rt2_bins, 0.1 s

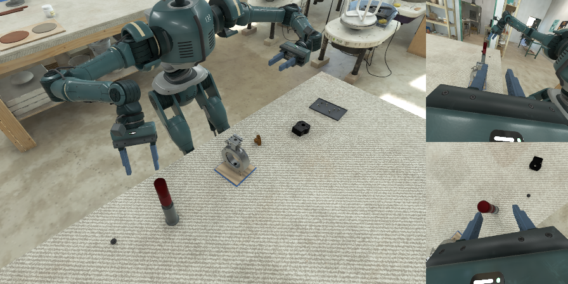R 483 -467 267, 44 -23 -87, -47 -88 0, 66. L 430 133 318, -1 -100 -9, -100 1 0, 40. Base. Camera 973 -572 836, -56 40 -73, 63 78 -5

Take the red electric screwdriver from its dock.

0 128 128 128 128 128 128 102 128 128 128 128 128 128 162 128 136 128
